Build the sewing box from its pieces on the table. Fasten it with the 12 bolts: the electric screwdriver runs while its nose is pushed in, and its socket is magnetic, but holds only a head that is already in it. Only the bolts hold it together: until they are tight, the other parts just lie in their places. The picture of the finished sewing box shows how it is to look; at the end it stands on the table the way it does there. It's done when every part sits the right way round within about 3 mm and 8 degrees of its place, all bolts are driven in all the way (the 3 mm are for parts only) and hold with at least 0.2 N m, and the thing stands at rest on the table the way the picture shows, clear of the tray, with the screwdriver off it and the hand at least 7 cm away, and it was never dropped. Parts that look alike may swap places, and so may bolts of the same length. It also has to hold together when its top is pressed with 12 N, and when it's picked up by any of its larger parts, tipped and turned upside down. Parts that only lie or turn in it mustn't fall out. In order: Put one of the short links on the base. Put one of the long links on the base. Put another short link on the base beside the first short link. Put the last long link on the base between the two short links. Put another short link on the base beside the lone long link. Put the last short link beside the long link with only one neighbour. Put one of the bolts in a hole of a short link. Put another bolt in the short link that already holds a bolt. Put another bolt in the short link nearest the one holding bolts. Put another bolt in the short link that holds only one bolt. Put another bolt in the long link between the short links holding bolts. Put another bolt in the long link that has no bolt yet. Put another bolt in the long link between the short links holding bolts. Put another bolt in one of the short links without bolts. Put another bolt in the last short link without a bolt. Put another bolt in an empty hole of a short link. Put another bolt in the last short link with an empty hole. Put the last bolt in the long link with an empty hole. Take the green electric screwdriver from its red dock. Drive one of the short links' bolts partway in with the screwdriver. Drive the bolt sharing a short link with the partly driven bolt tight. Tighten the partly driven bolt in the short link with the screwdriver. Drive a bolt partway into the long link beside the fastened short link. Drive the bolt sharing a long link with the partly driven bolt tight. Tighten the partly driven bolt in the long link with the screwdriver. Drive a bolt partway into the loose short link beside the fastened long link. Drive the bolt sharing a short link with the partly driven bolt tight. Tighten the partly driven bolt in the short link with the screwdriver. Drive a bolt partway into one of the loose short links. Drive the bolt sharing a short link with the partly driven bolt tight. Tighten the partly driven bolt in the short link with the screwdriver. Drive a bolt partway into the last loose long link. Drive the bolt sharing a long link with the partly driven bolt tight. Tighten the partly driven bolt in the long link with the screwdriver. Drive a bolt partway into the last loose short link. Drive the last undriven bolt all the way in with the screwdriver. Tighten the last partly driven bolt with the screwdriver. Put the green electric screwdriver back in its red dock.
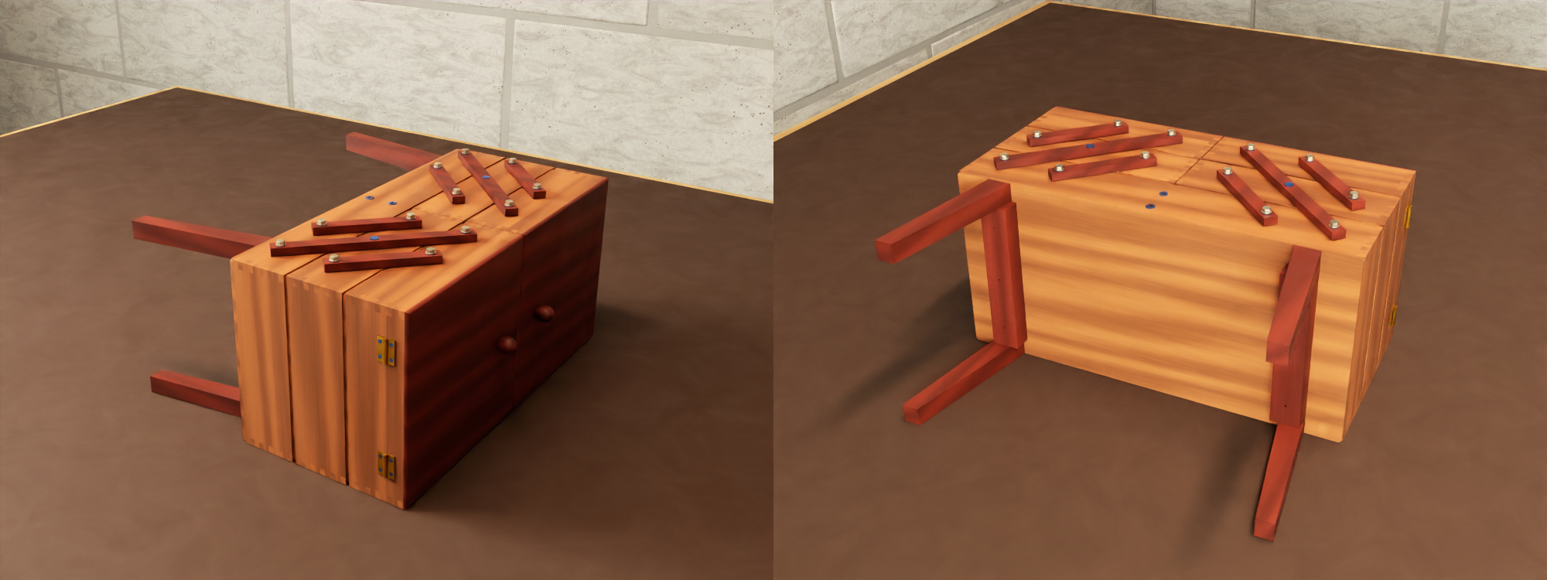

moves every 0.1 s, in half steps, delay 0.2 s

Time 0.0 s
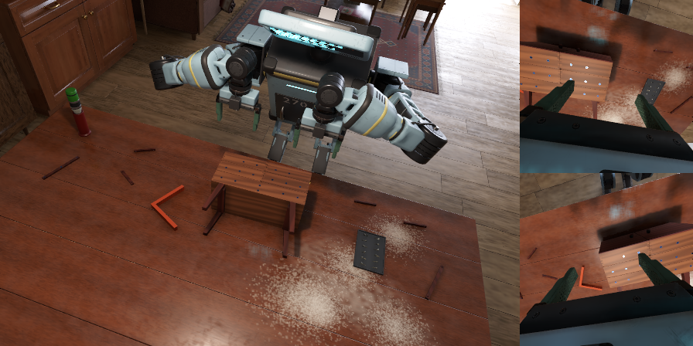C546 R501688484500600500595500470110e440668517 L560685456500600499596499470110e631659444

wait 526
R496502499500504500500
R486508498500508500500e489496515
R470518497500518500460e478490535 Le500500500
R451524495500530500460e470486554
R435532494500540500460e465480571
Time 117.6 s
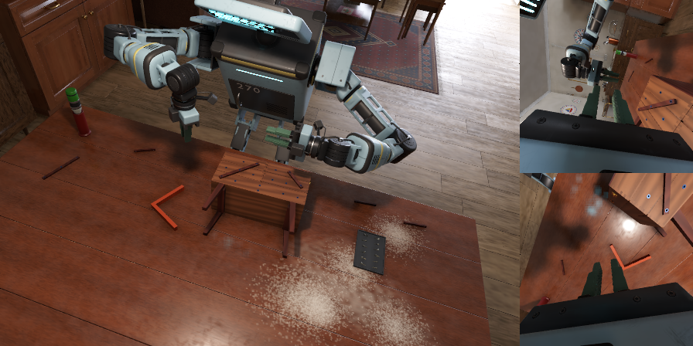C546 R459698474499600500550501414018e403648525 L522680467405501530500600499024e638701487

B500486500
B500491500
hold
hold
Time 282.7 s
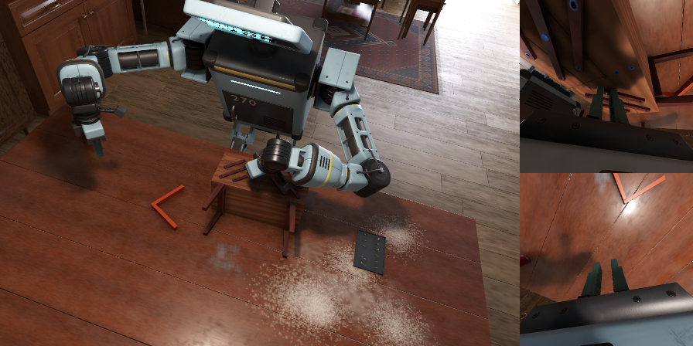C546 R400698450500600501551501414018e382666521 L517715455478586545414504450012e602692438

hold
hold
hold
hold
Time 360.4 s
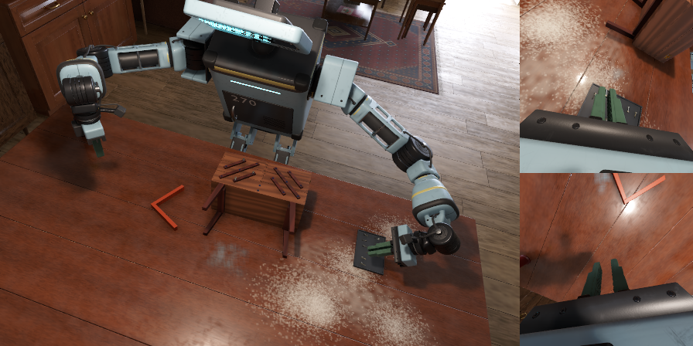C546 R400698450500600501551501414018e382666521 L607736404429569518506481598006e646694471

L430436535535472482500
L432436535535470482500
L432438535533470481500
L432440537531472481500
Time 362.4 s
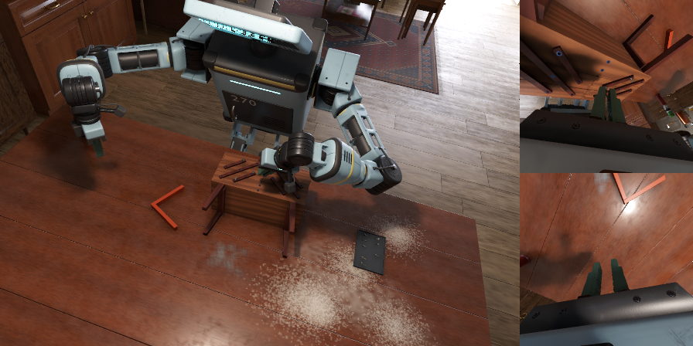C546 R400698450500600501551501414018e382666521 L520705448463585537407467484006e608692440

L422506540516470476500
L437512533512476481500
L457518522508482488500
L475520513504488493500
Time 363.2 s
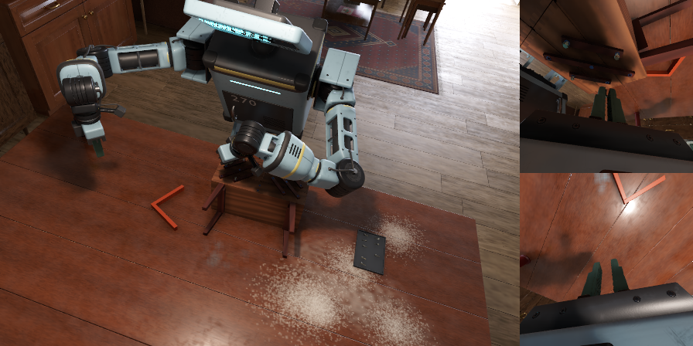C546 R400698450500600501551501414018e382666521 L495709461472587542414497449006e581691435

hold
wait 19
L500502500
L502506501501500496500
L503510499504500495500
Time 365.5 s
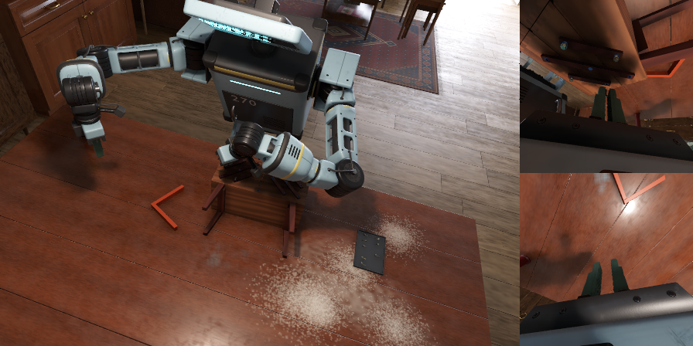C546 R400698450500600501551501414018e382666521 L494710461473587542414497449006e581691435

L501508498
L500508500
L500506500
L500504500
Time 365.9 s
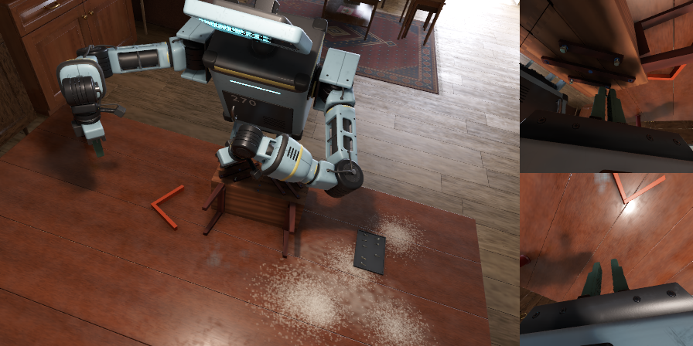C546 R400698450500600501551501414018e382666521 L495711461475587543414500449006e581692435

hold
hold
L500502500
hold
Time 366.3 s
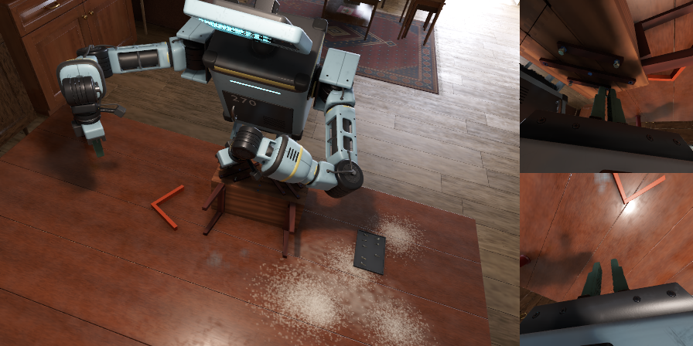C546 R400698450500600501551501414018e382666521 L495712461475587543414500449006e581692435

hold
L501500498
hold
L500500500
hold
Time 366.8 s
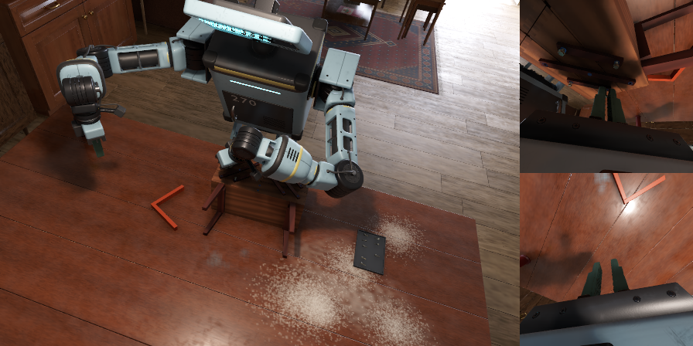C546 R400698450500600501551501414018e382666521 L495713461475587543414500449006e581693435

L499502502
hold
hold
hold
hold
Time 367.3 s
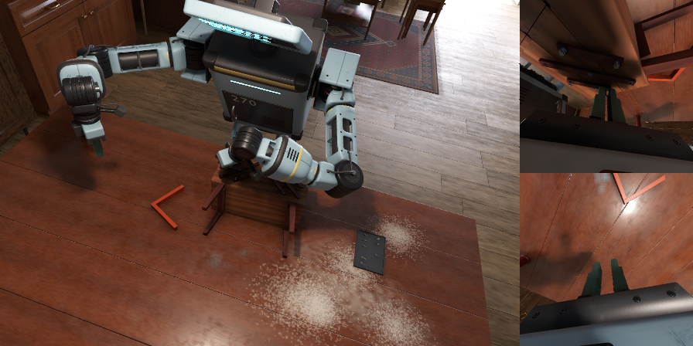C546 R400698450500600501551501414018e382666521 L495713461474587543414500449006e581693435

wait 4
L500496500
L500492500
L500488500
L502488501
L502492501
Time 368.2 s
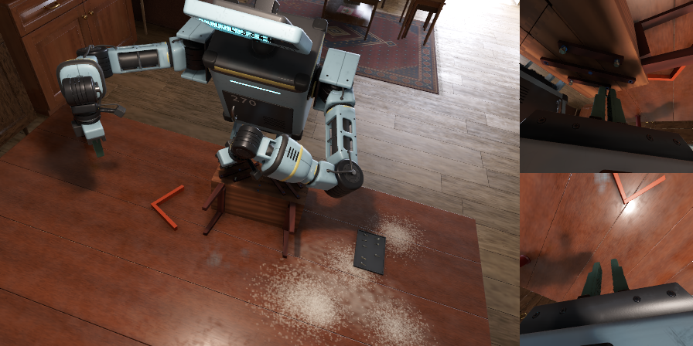C546 R400698450500600501551501414018e382666521 L495712461475587543414500449006e581692435

hold
hold
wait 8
L498504499
L498506499
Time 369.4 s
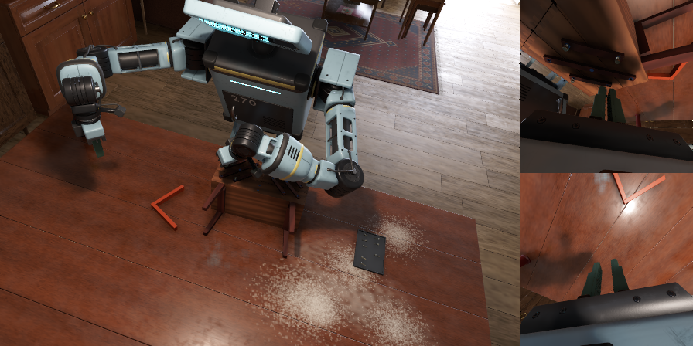C546 R400698450500600501551501414018e382666521 L495710461475587543414500449006e581691435

L500508500
L500508500
L500506500
L500504500
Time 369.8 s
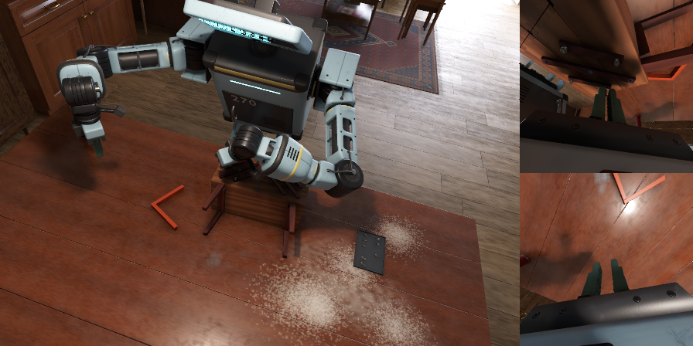C546 R400698450500600501551501414018e382666521 L495712461475587543414500449006e581692435

hold
L501502498
L500502500
hold
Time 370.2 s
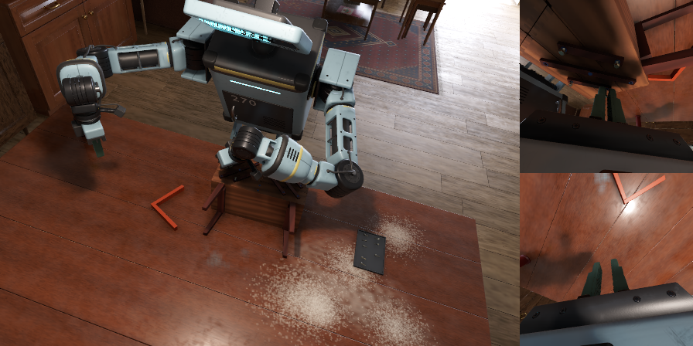C546 R400698450500600501551501414018e382666521 L495712461475587543414500449006e581693435

L499502502
L497502501
L498502499
L499502497
hold
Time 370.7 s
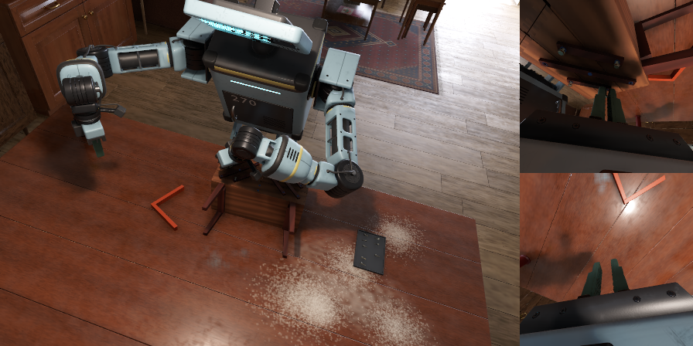C546 R400698450500600501551501414018e382666521 L495713461474586543414500449006e581693435

L500502500
hold
hold
hold
hold
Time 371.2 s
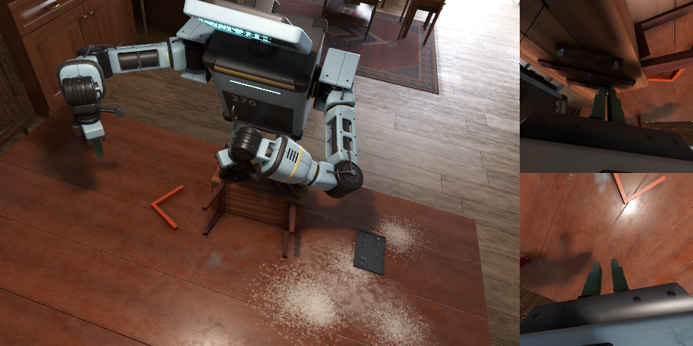C546 R400698450500600501551501414018e382666521 L495713461475587543414500449006e581693435

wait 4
L500502500
L500504500
L500506500
L500506500500500500514
L500504500500500500506
hold
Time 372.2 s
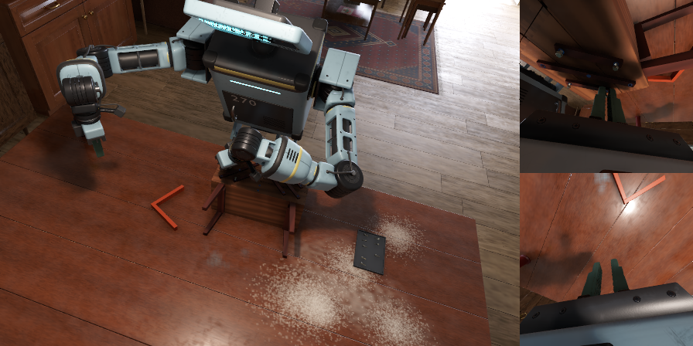C546 R400698450500600501551501414018e382666521 L495714461475587543414500449006e581693435

hold
hold
hold
hold
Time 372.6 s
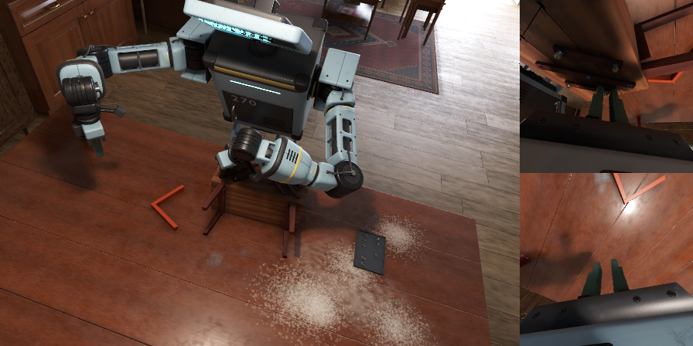C546 R400698450500600501551501414018e382666521 L495714461474587543414500449012e581693435

hold
hold
hold
hold
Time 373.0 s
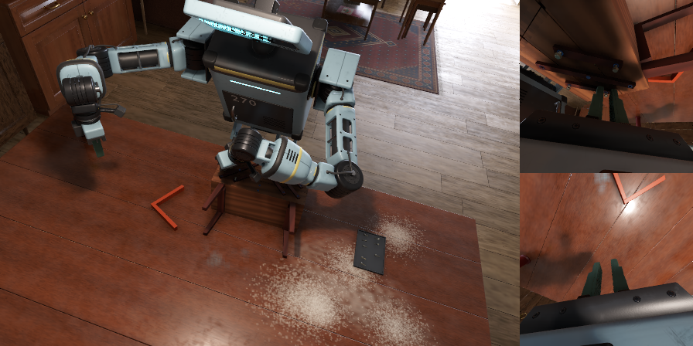C546 R400698450500600501551501414018e382666521 L495714461475587543414500449012e581693435

hold
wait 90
L500498500
L500494500
L502488501
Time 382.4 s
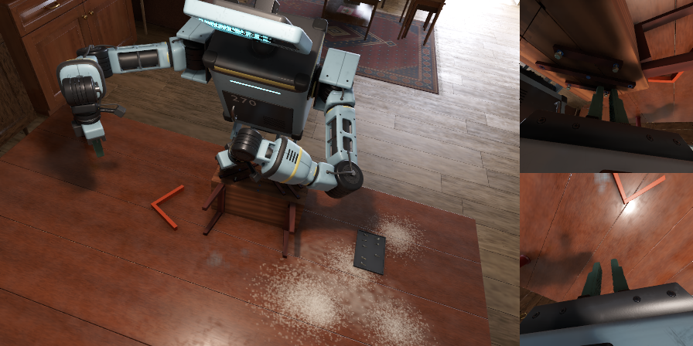C546 R400698450500600501551501414018e382666521 L495714461475587543414500449012e581693435

L504478499497502501500
L509468497496506505508
L524466491494514513500
L542470486490522518500
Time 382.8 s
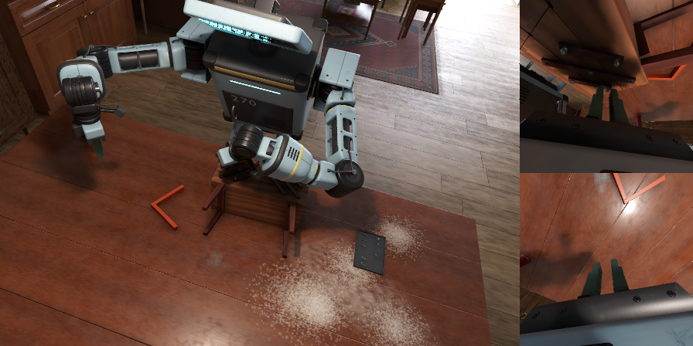C546 R400698450500600501551501414018e382666521 L495711461474587542413498451012e581692435

L564478478486528523500
L582488472483532528500
L594496469480536529500
L596498470478536529500
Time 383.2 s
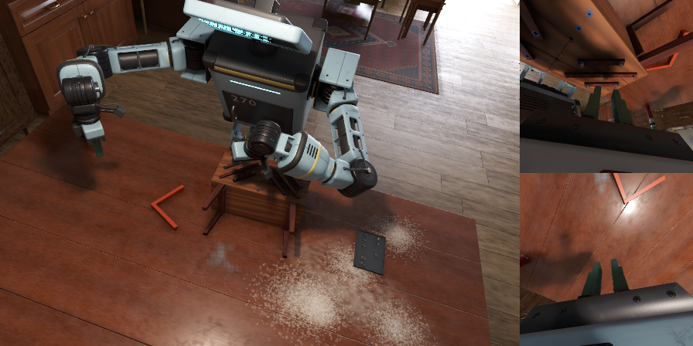C546 R400698450500600501551500414018e382666521 L506705457469586540407481467020e590690435

L596500470478536529500
L596500470476536528500
L596500470476536528500
L596500470474536528500
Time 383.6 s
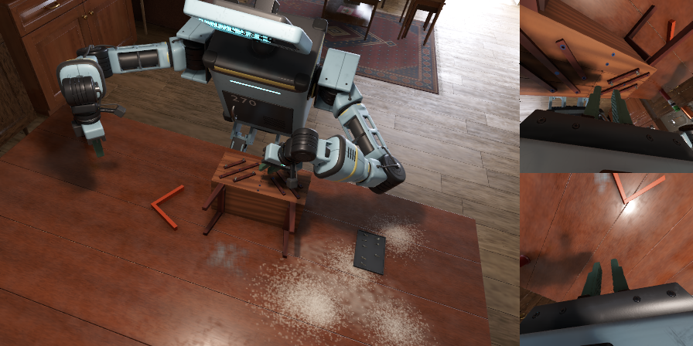C546 R400698450500600501551500414018e382666521 L527704450460584536409458497020e614692442

L596502468473536527500
L594502467473536527500
L594500467471534526500e581456576
L596500470469534524500
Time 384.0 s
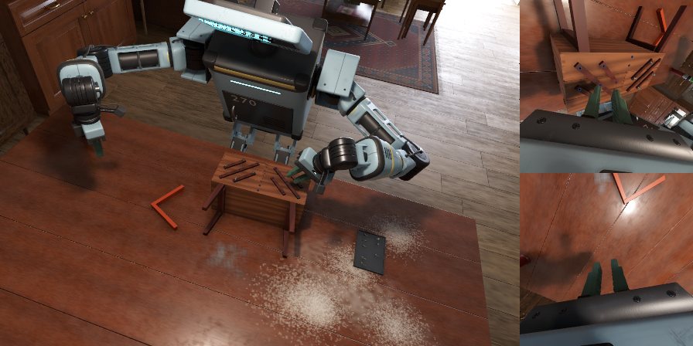C546 R400698450500600501551500414018e382666521 L548705443451582531424443530020e636690457

L595506471469534524500
L591516472469532524500
L584530472467532523500
L576544474466532523500
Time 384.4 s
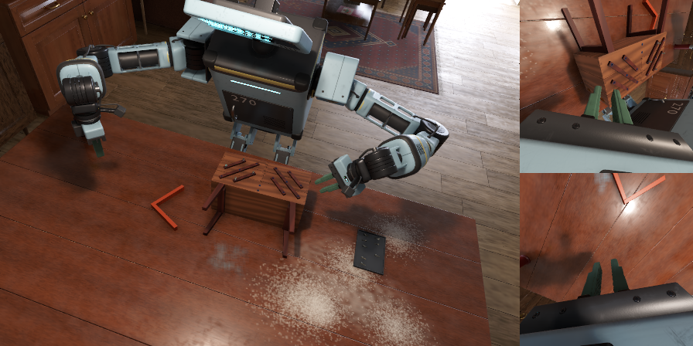C546 R400698450500600501551501414018e382666521 L569706437444578527446440560020e652679473

L571556474466530521500
L571564474464530520500
L571570474462530521500
L571572476462530521500
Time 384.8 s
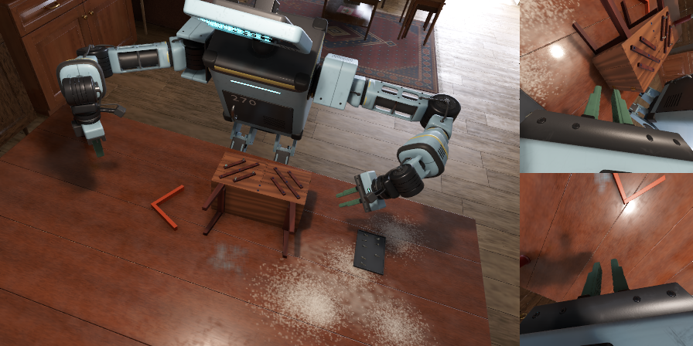C546 R400698450500600501551501414018e382666521 L586716431436574522472451583020e659662484

L571570476460530519500
L571570476460530519500
L565566479464526516500
L556562482467522512500
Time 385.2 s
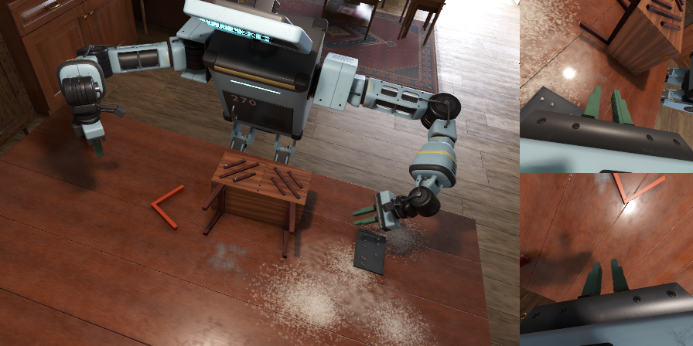C546 R400698450500600501551501414018e382666521 L601731426429569517498475597020e659662485

L540552487474516509500
L527544494483512507500
L514530496491506503500
L503518497
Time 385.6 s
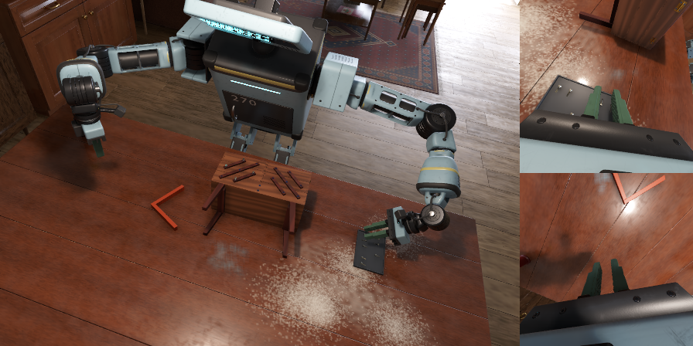C546 R400698450500600501551501414018e382666521 L612743423425565513515497599020e658670483

L500508500
hold
hold
hold
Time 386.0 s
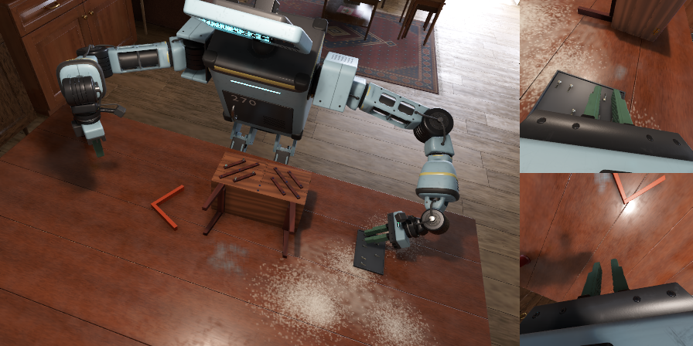C546 R400698450500600501551501414018e382666521 L613747422425565513516500599020e658673482

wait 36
L500500500500500500492
L500504500500502500500
L500510500
L499514502500504500500
L501518503
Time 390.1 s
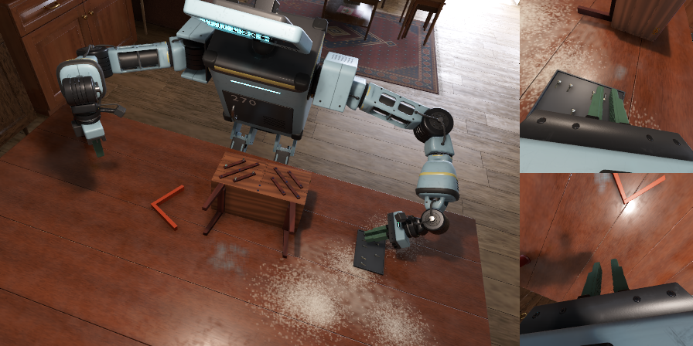C546 R400698450500600501551501414018e382666521 L613747423425565513517499599012e658674482

L500516500500502500500
L500512500
hold
hold
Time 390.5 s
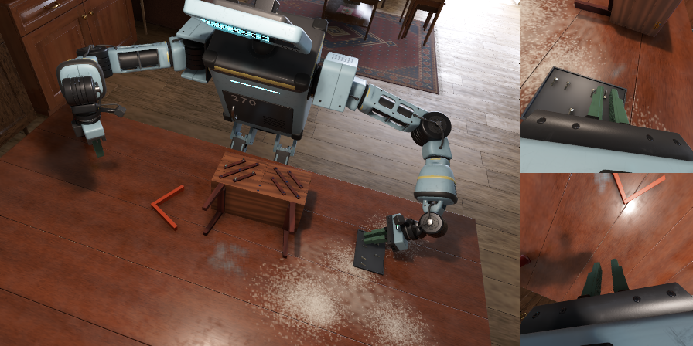C546 R400698450500600501551501414018e382666521 L613751423425565515519499598012e657677482

L500502500500500500488
hold
hold
hold
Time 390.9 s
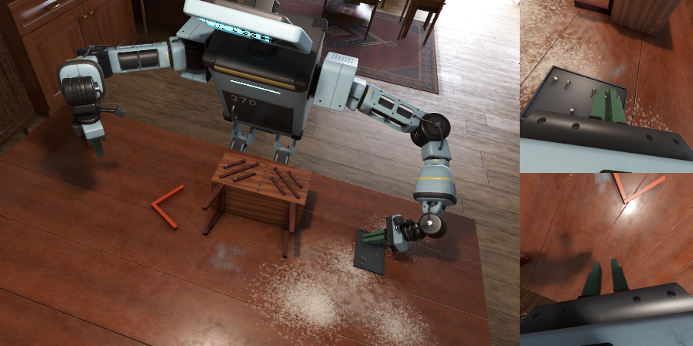C546 R400698450500600501551501414018e382666521 L613751423425565515519500598007e657678482

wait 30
L500498500
L500492500
L496480501503498499500
L488466505507496498500
L475452507514492494500
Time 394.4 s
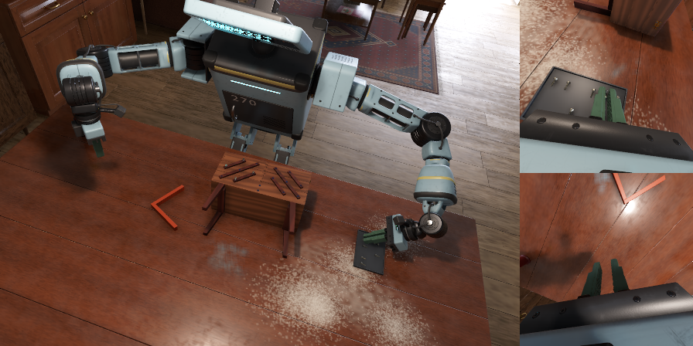C546 R400698450500600501551501414018e382666521 L613750423425565515519499598006e657677482

L462440509522486490500
L448432513530480484500
L438430516535474482500
L431428518538472480500
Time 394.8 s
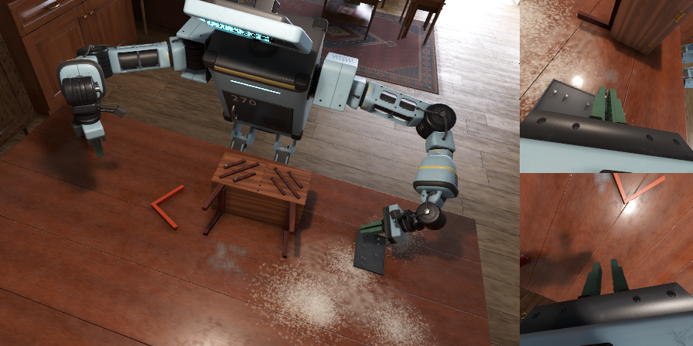C546 R400698450500600501551501414018e382666521 L607739424428567517510486598006e658670483

L429430519540472479500
L429430517540470479500
L428430515538468479500
L428432515536468478500
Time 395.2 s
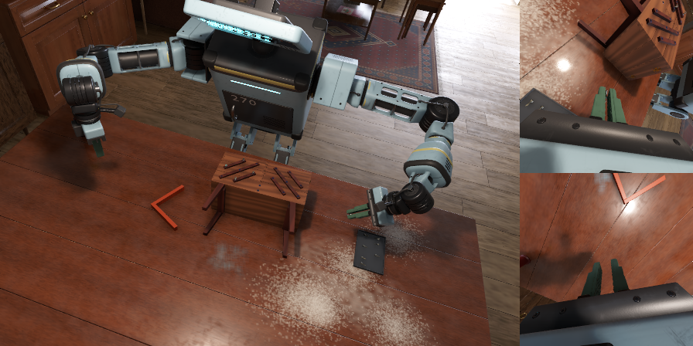C546 R400698450500600501551501414018e382666521 L592723428435573522485459590006e659664484

L428436517535468475500e479550460
L423446518535468475500
L414458519533468475500
L410476520533466475500
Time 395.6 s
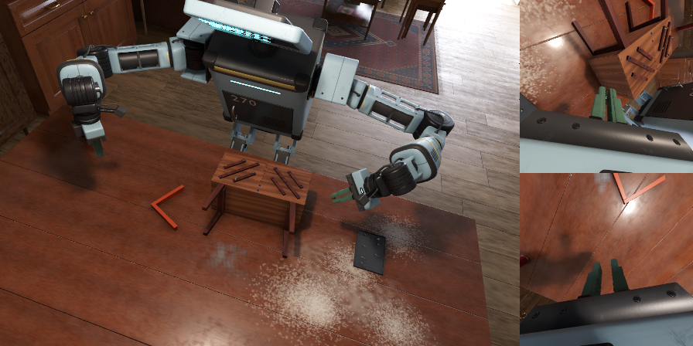C546 R400698450500600501551501414018e382666521 L576709431443577527457443570006e656673478

L407488521532466472500
L405496522530466472500
L402498524528464471500
L402500524527464473500
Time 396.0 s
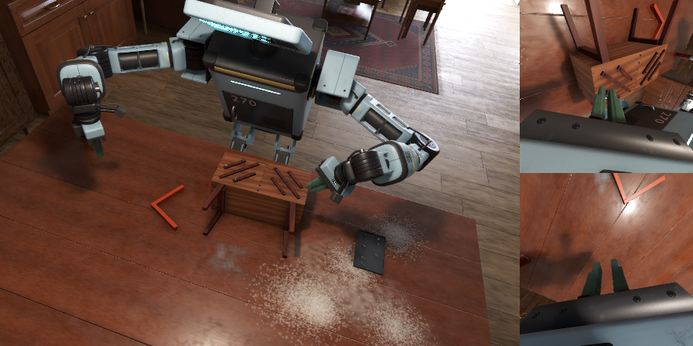C546 R400698450500600501551501414018e382666521 L556704436451581533431441542006e644684463

L402502524528464471500
L403504522526462471500
L404502520524462470500
L405500520522464469500
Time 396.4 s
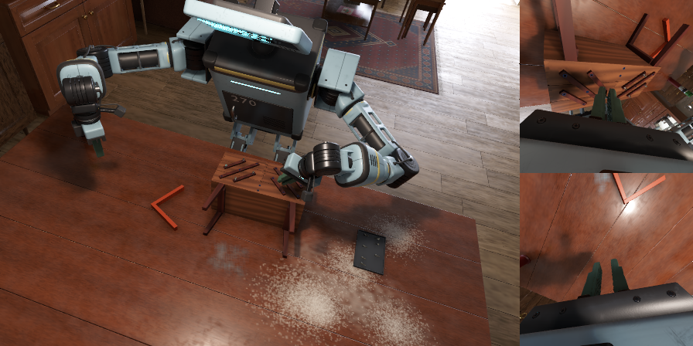C546 R400698450500600501551501414018e382666521 L535704441460583538412453509006e625689447

L405500522520464469500
L407502523519464468500
L407502523519462468500
L414506519515464471500
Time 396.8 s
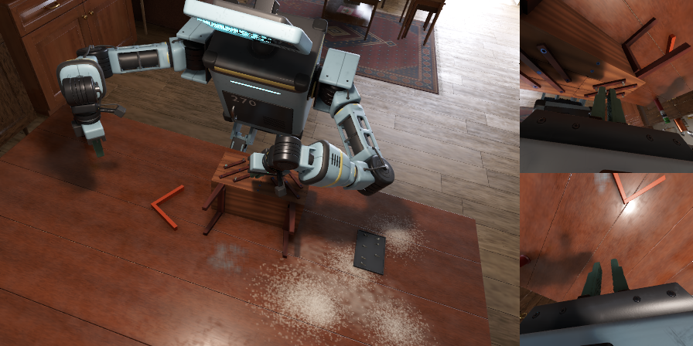C546 R400698450500600501551501414018e382666521 L514705445469586541405476478006e603689437

L426514516514470475500
L444518512510478480500
L462520507506486487500
L478518503502492492500
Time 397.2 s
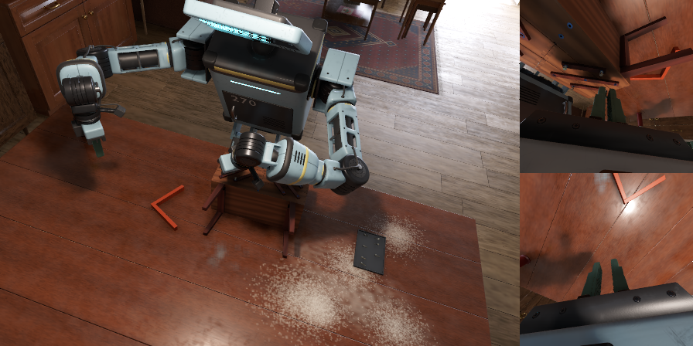C546 R400698450500600501551501414018e382666521 L496707449477586545411500454006e583686433

L491514501501496498500
L498508499
hold
hold
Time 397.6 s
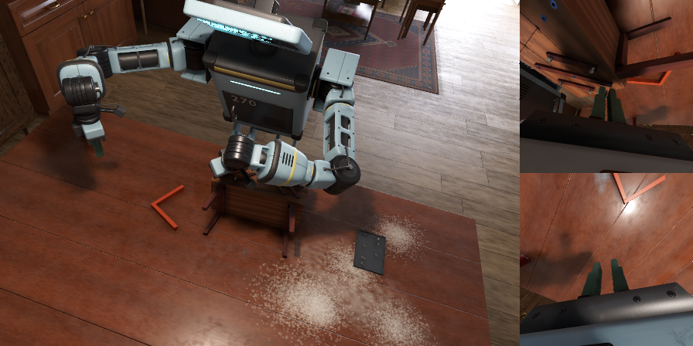C546 R400698450500600501551501414018e382666521 L492710450479587545414505449006e577686433

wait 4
L500500500501500498500
hold
hold
hold
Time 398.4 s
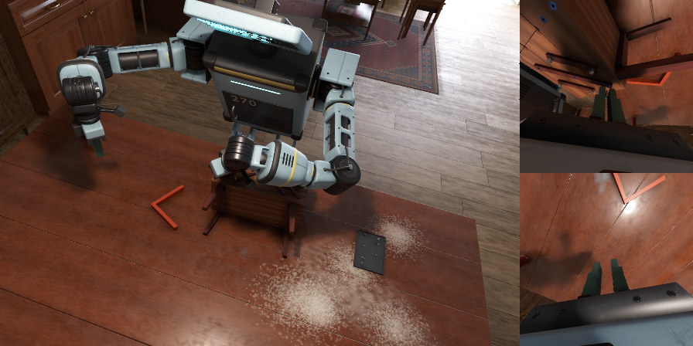C546 R400698450500600501551501414018e382666521 L492711450479587545414506449006e577687433

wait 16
L500502500
L498506499
L498510499503500499500
L500510500
L500508500500500500500
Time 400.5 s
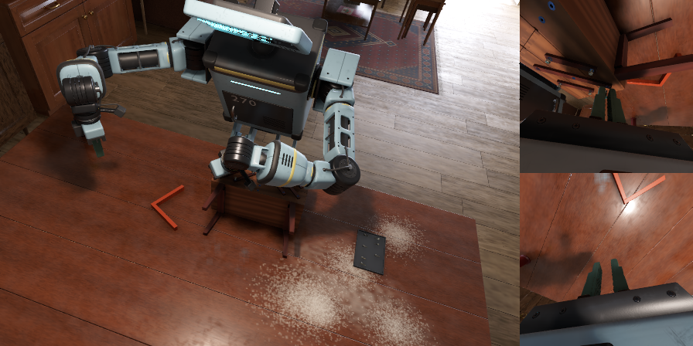C546 R400698450500600501551501414018e382666521 L492711450479587546414506450006e576687433

hold
L500504500
hold
L499502502
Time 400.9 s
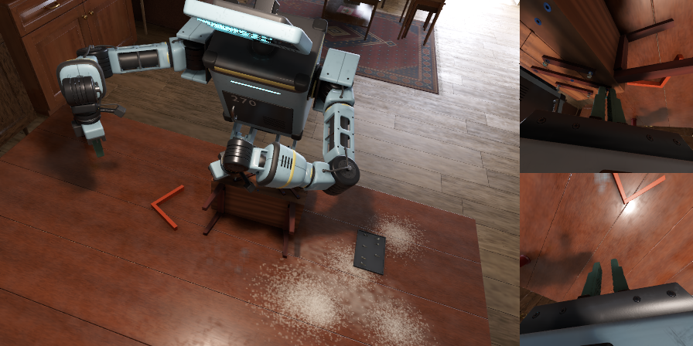C546 R400698450500600501551501414018e382666521 L492713450479586546414506450006e576688434

hold
L500502500
L501502498
hold
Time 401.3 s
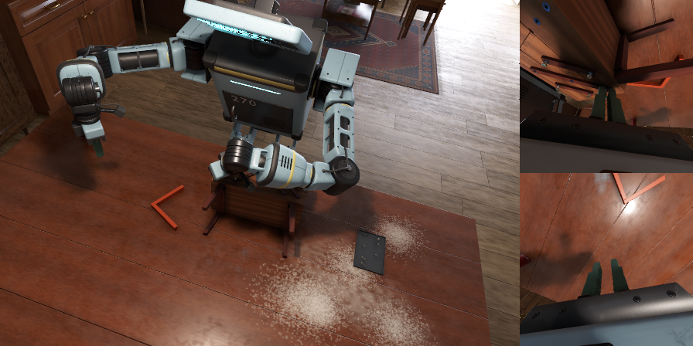C546 R400698450500600501551501414018e382666521 L492713450479586546414506450006e576688434

hold
L500502500
hold
hold
hold
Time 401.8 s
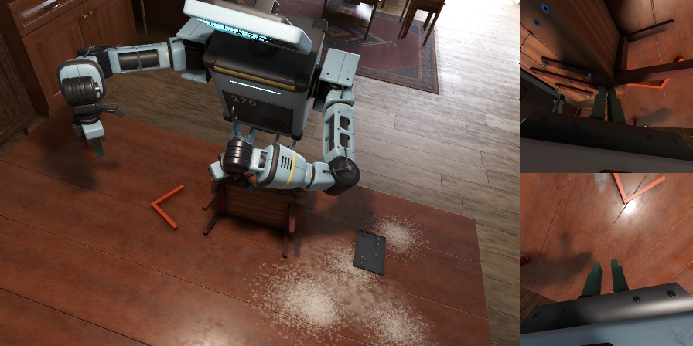C546 R400698450500600501551501414018e382666521 L492714450479586546414506450006e577688434

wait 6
L501502498
L501504498
L501506498
L501504498500500500514
L500502500500500500506
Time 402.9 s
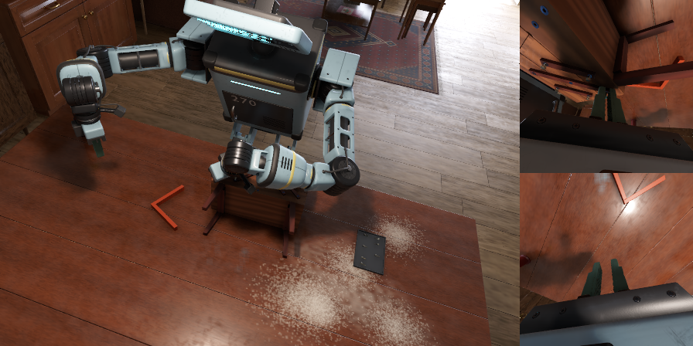C546 R400698450500600501551501414018e382666521 L492714450479586546414506450006e577688434

hold
hold
hold
hold
